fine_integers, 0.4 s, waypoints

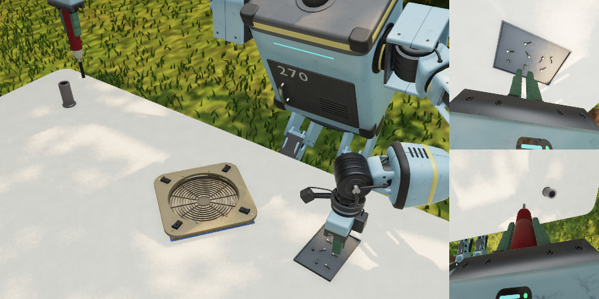R 359 -681 307, 0 0 -100, -1 -100 0, 35. L 453 269 43, 0 0 -100, -100 -7 0, 10. Base. Camera 1142 472 837, -64 -48 -61, -59 81 -2
35931,-68145,30677,31381,-190,2,3540,45265,26899,4305,23014,-21380,-20,1000,0,0,0

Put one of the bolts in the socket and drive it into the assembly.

35908,-68107,30831,31360,-188,25,0,45139,27120,1541,22921,-21485,-30,1000,0,-3,0
